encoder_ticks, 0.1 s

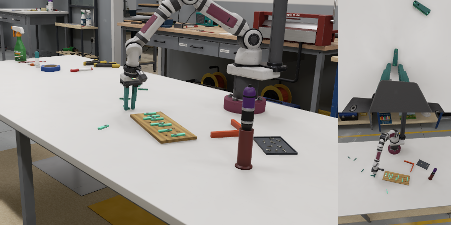R joints 30 53 88 -27 44 72, 387 -272 774, -4 -17 -98, -98 20 0, 19. Camera 1346 1030 1213, -64 -71 -27, -75 66 2
2391,2646,3045,1738,2548,2870,19

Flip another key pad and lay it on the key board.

2392,2644,3049,1740,2542,2872,17
